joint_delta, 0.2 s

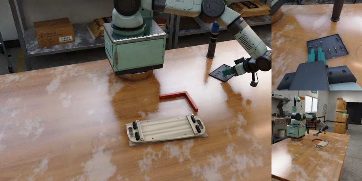R joints -70 90 -38 48 -121 -103 11, 197 424 796, -71 -30 -64, -39 92 0, 12. Camera 1178 -361 1541, -77 24 -59, 30 95 0

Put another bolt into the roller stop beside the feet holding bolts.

R500505501498501504500500
